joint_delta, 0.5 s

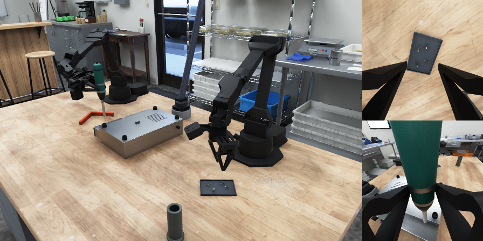R joints 29 22 84 74 76 77, 397 -71 234, -31 89 -32, 95 32 0, 37. L joints -6 -12 129 -1 60 -41, 330 502 92, 5 2 -100, 57 82 5, 52. Camera 943 953 587, -64 -65 -41, -71 71 -2

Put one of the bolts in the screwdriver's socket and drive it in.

R500500500500500500490 L511519513487454188490
